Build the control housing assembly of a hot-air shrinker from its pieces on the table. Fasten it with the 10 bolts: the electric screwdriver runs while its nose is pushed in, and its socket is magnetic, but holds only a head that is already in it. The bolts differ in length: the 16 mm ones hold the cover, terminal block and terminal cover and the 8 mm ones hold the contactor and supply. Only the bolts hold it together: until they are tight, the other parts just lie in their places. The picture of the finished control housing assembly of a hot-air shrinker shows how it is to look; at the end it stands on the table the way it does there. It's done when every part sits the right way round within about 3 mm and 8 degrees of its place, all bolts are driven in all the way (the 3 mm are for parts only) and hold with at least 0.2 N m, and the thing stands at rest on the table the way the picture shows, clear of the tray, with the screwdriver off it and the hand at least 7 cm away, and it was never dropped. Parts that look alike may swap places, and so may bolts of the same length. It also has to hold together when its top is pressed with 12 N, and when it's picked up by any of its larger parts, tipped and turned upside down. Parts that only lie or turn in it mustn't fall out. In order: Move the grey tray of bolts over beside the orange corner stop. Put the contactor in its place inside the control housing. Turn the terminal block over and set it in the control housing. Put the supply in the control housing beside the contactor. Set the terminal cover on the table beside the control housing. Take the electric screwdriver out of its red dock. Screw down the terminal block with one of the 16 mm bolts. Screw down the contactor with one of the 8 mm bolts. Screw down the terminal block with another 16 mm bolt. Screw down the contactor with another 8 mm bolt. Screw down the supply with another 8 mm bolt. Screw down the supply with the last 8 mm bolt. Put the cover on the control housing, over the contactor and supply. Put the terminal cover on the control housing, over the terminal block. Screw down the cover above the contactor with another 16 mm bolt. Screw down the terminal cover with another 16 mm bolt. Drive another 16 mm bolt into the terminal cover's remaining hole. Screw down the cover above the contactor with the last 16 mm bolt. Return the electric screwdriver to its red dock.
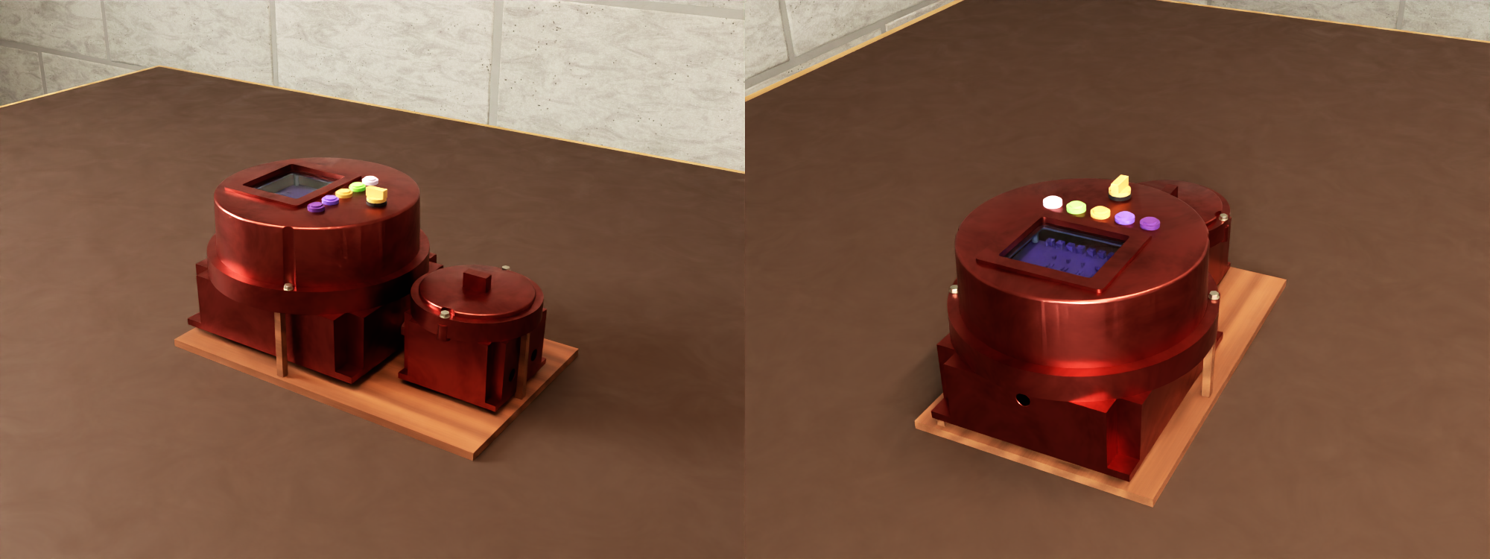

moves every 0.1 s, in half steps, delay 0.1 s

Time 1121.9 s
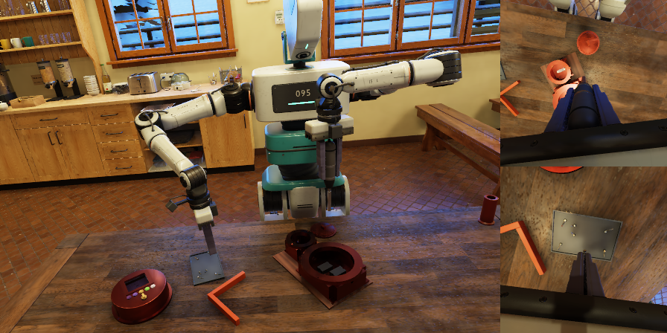C523 R458661469512599498463506593002e406570526 L553606476500600500596500529036e628537480

R591466508489438473500 L572452506
R591468508485438472500 L560466506
R589470509481440473500 L545484504
R587472509479442473500 L527500503
R587472509477442474500 L509512503
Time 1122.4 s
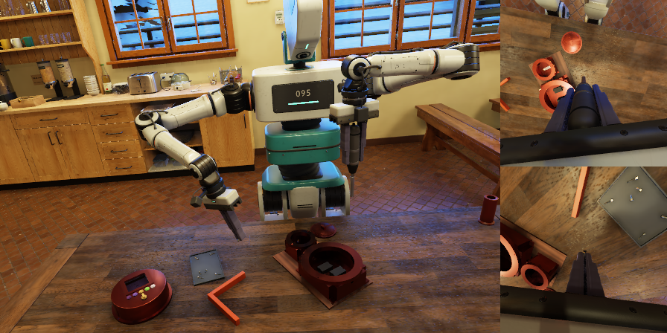C523 R483653471537593498423532555002e407570525 L567599477500600500596500529036e641536488

R589474507473444474500 L500512500
R587476507469446473500e506506487 L500506500
R587476509467448473500 L500502500e503496504
R585476507465450474500
R585480509463450474500
